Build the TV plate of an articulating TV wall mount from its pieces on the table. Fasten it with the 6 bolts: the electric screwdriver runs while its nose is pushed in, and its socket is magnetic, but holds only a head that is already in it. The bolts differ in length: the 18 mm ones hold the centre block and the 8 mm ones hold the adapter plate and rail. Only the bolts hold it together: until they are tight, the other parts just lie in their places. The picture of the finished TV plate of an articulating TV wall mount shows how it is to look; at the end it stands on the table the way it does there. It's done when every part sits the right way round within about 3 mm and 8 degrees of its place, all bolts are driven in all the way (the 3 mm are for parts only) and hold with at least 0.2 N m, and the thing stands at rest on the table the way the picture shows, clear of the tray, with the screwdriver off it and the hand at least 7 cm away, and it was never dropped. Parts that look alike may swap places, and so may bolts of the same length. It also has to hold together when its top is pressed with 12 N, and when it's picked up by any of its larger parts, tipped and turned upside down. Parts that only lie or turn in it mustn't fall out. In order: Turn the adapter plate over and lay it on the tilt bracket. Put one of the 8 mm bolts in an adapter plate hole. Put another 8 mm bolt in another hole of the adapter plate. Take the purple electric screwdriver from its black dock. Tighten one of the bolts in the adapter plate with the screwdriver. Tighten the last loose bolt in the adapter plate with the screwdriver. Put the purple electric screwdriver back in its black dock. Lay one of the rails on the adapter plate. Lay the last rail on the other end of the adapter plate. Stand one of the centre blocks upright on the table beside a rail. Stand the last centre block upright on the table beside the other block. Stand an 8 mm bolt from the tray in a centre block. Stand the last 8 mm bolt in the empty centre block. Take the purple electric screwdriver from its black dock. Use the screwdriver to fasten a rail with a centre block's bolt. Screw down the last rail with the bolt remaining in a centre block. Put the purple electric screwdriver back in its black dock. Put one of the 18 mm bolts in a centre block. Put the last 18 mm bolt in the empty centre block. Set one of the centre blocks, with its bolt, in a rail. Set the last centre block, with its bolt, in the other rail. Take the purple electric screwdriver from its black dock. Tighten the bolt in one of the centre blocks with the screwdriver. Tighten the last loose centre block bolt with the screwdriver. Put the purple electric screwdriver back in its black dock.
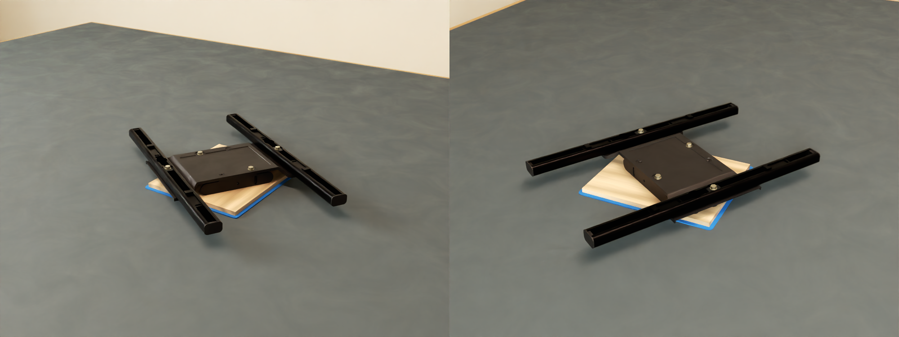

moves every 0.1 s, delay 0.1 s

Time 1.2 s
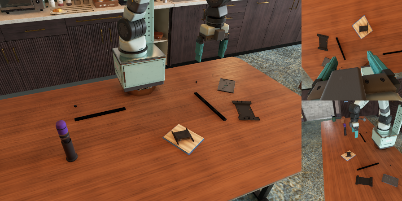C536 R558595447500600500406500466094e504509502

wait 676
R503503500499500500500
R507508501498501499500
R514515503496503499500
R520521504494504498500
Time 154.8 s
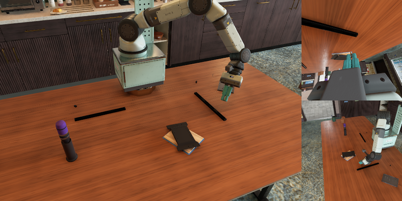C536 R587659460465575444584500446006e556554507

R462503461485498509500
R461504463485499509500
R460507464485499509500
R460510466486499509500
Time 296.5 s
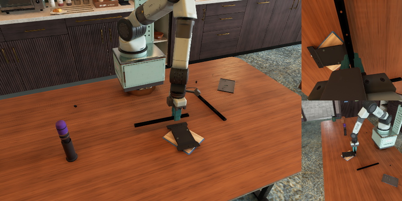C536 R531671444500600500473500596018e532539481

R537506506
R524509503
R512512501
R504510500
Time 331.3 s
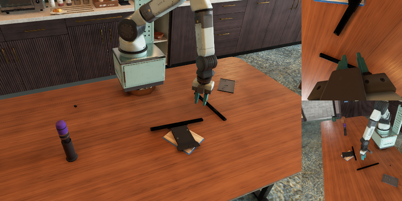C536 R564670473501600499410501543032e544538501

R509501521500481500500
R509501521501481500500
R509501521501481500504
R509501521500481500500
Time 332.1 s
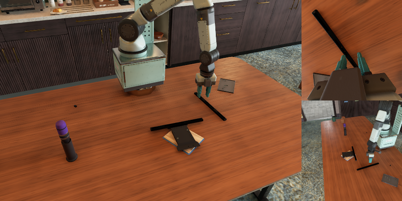C536 R570671490500600500400500491036e546537509

R505502522500481500500
R505506520500483500500
R504510518500484500503
R503513512500490500500
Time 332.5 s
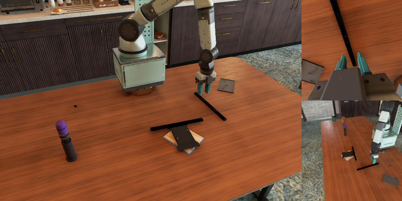C536 R572673499500600500406500465036e548537513

R501513505500496500500
R500509501500499500496
hold
hold
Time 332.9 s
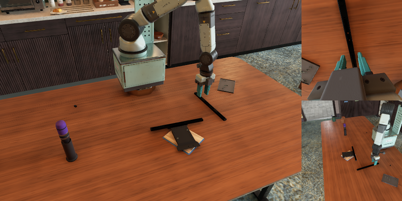C536 R573678501500600500409500459038e550541513

R500500500
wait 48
R500500500500500500494
R500502500
R500504500
R500506500
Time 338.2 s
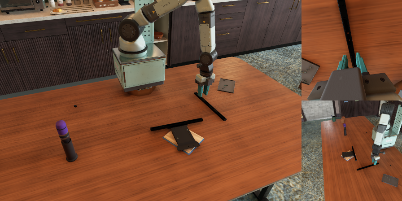C536 R573678501500600500409500459028e550541513

R500506499
R500506499
R499506500
R499505500
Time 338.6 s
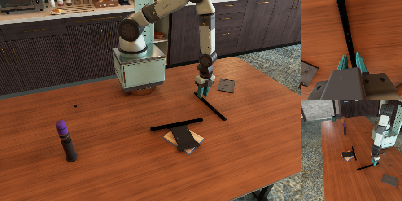C536 R573680501500600500409500459028e551543512

R500505500
R501505500
R500506500
R500506500
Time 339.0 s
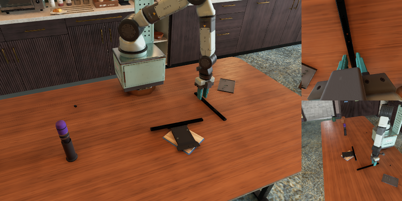C536 R573683501500600500409500459028e552545511

R500505500
R500504500
R500503500
R500502500
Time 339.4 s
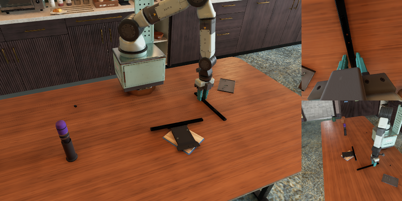C536 R573685501500600500409500459028e553547511

R500502500
R500502500
R500502500
R500500500
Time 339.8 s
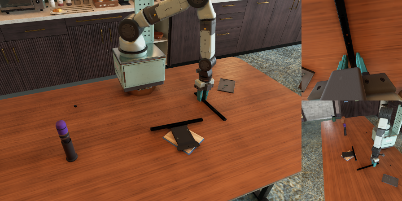C536 R573685501500600500409500459028e554548510

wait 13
R500500500500500500472
hold
hold
hold
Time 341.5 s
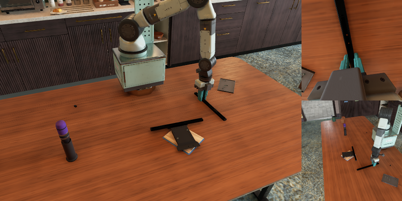C536 R573685501500600500409500459018e554548510

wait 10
R500499500
R500493500
R500486499
R501480492500505500500
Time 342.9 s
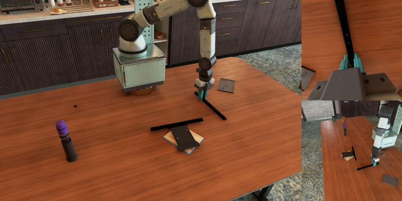C536 R573684501500600500409500459018e553547511

R501479483500510500500
R502482476500514500500
R502488471500517500500
R503491468500519500500
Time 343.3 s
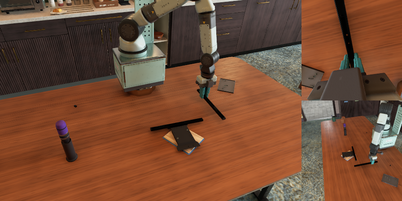C536 R573676493500600500404500473018e549541510

R503492468500520500500
R502493468499519500500
R501494468499519500500
R499496468500519500500
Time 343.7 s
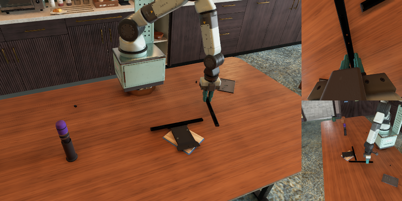C536 R574673480500600500400500501018e548541506

R498496465500520500500
R498497464500519500500
R498497465500519500500
R496498465500519500500
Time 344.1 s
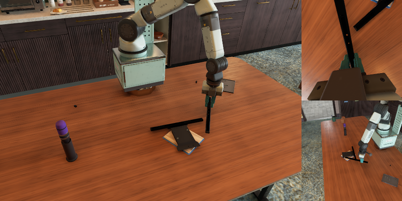C536 R574671466500600500404500529018e547543501

R496499466499519500500
R494500466499519500500
R493500465499519500500
R491499465500520499500
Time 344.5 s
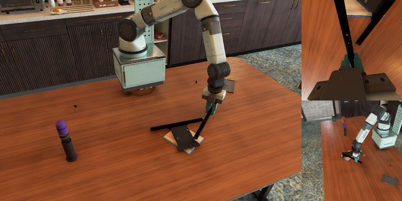C536 R572671452500600500416500554018e547547495

R489500466500519500500
R488499465500519500500
R488499466500519500500
R485499465499519500500
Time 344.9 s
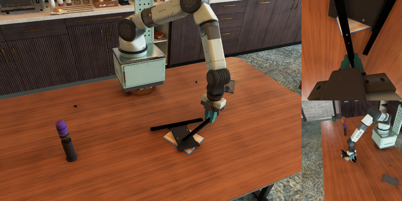C536 R567671437500600500434500575018e546551488

R484500465499519500500
R483500464500519500500
R482501465500519500500
R483504468500518500500
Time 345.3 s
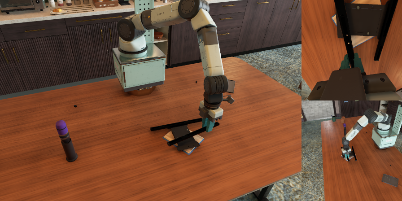C536 R561671422500600500457500590018e544556481

R488507474500515500500
R493510483499509500500
R497513492499504500500
R500509498
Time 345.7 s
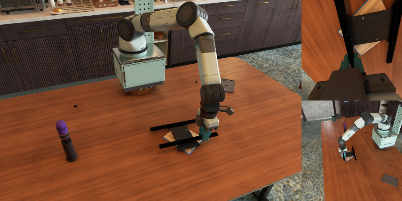C536 R556674413500600499474501596018e541562475

hold
R501500500
hold
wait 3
R500500500501500500500
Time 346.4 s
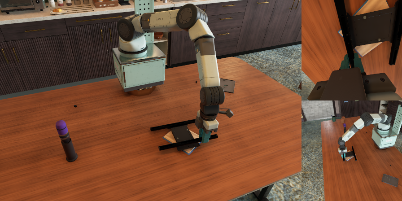C536 R556676413500600499474501597018e542564474

hold
hold
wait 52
R500504500
R500507500
